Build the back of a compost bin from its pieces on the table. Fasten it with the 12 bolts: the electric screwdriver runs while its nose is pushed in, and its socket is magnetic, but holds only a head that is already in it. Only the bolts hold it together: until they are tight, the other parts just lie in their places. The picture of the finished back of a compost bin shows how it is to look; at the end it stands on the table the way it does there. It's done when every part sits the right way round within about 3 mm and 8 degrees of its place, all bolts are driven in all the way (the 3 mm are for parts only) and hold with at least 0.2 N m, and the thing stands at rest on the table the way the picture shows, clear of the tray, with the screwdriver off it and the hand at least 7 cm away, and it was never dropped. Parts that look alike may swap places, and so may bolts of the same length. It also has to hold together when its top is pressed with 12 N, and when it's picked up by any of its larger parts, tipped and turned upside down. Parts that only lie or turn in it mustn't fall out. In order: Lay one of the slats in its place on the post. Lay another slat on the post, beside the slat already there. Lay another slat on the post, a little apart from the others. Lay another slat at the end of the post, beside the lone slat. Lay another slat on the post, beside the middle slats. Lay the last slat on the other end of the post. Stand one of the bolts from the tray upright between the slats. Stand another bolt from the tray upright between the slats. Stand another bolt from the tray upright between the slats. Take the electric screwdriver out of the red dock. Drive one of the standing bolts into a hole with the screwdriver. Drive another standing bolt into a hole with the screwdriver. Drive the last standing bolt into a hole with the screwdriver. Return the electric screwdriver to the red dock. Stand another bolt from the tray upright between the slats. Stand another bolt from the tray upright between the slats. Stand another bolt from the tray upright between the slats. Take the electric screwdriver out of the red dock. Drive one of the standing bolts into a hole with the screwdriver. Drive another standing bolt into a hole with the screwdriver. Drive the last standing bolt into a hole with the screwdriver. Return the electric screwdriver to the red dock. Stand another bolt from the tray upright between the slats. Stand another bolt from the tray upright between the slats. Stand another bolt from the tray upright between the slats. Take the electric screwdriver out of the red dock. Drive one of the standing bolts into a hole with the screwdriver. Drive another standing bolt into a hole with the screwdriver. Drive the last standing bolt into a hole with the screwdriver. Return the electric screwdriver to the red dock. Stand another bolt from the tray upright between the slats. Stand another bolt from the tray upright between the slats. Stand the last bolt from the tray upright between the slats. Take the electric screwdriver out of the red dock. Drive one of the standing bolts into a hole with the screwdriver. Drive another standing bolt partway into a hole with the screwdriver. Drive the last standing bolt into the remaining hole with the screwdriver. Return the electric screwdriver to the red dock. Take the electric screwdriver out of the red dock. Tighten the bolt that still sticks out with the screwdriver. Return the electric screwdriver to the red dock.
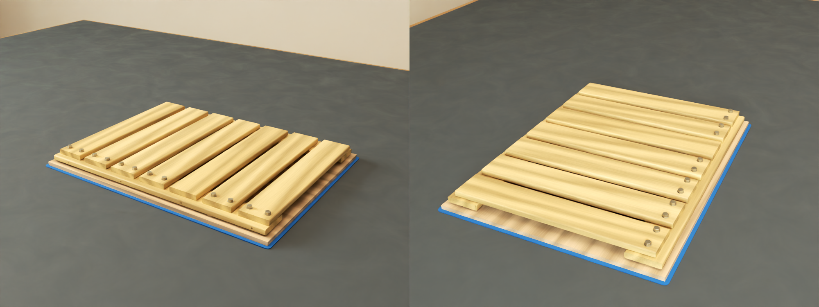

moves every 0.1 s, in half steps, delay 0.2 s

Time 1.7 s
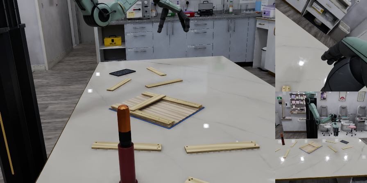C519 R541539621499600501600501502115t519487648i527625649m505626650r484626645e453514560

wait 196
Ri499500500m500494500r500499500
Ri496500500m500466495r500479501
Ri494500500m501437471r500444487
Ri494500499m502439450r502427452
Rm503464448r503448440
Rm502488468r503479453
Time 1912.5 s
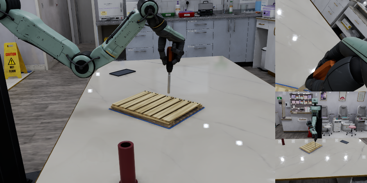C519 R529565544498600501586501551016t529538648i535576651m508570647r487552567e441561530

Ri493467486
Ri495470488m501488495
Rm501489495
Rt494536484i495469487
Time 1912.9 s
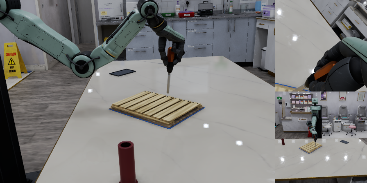C519 R529565544498600501586501551017t526538648i531577651m507570648r487552567e441561530

Ri497470488
R500498500t491536484
Rt491536484i496468487
Rt491535484i497469487
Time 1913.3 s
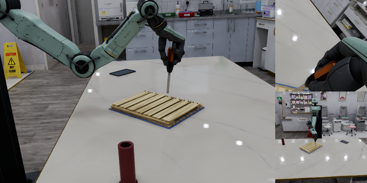C519 R529565544498600501586501551017t527538648i530578652m506570648r487552567e441561530

Rt490535484i498470488
Rt495538484i502471489m501489495
Rt504539484i496474489
Rt509539485
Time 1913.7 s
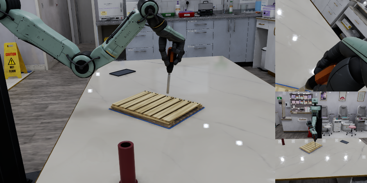C519 R529565544498600502586501551019t510536647i530573650m508574649r487552567e441561530

Rt513539485m499485494
hold
Rt514539484
Rm498486495
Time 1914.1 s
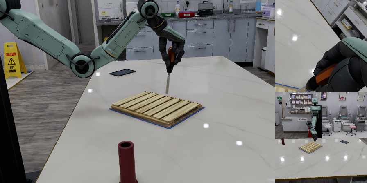C519 R529565544498600502586501551018t510535648i531571650m509574649r487552567e441561530

Rt513540484
Ri496475489
Rt512541483
hold
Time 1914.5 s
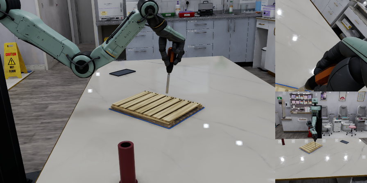C519 R529565544498600502586501551019t514535648i531572650m508573649r487552567e441561530

Ri493474488m499487494
Rt512540483i492473487
Rt513540483
Ri495473488
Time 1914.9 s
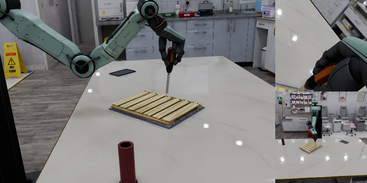C519 R529565544498600502586501551018t515535648i532573650m508572649r487552567e441561530

Ri492473487
Rt513539483i489472486m500490496
Rt515537484i485472486
Rt515537484m500492496
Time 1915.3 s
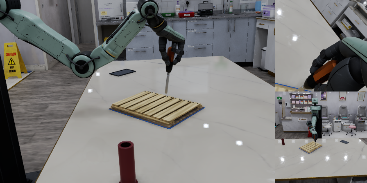C519 R529565544498600502586501551013t514538647i538572650m508569648r487552567e441561530

Rt506536484i493468486m500497498
Ri493465484m500500499
Ri491465484
Rt510536485i487466485m500494498
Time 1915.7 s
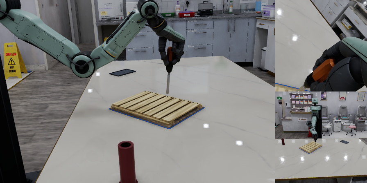C519 R529565544498600501586501551014t519539647i538575650m508568647r487552567e441561530

Ri491467486
Ri493466486m501497499
Rt504535485i494464484m501500500
Rt500535484m501503501
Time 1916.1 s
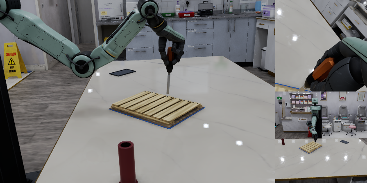C519 R529565544498600501586501551014t527539648i528580652m508563646r487552567e441561530

Rt498535485m501504502
Ri495463484m500502501
Rm501500500
Ri494463483m500499499
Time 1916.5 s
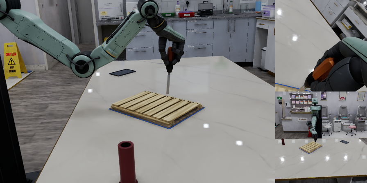C519 R529565544498600501586501551014t522540648i532579652m508567647r487552567e441561530

Rm501497499
Ri494463484m500498499
Ri496465486m501499500
Ri497465485m501501500
